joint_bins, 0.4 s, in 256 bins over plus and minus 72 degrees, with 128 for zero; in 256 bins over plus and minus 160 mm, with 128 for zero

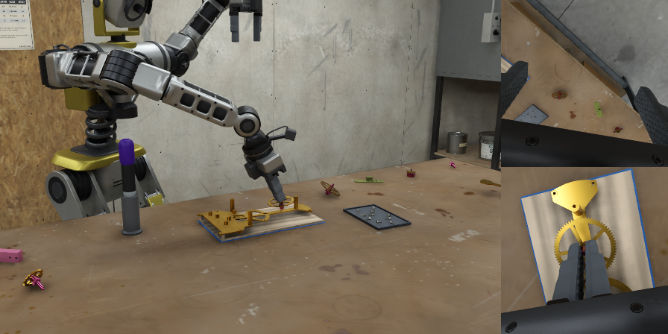R joints 93 15 -121 61 -62 42 -22, 599 -45 61, 22 35 -91, 84 -54 0, 5. L joints -14 135 49 103 -40 101 -136, 329 235 430, 0 0 -100, -1 100 0, 110. Torso joints 364. Base. Camera 1185 -1103 450, -52 82 -25, 85 53 -1

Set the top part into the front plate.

128 125 127 124 128 133 128 0 128 128 128 128 128 128 128 255 128 128 128 128
